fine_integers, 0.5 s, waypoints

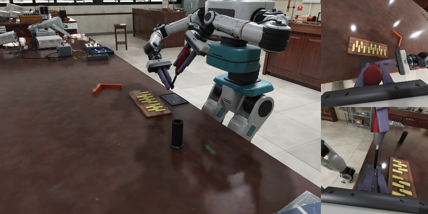R 403 -28 68, -7 78 -62, 100 8 0, 15. L 400 49 189, 38 -41 -83, 8 -88 47, 33. Base. Camera 973 1037 489, -40 -82 -40, -90 44 0
40266,-2755,6830,-16047,-17437,-7691,1462,39953,4872,18881,26145,2360,4916,3336,0,0,0

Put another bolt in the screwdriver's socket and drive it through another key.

41793,-4689,7374,-16043,-17425,-7710,1062,43727,3000,20317,27551,2149,5021,3,1,-2,-6
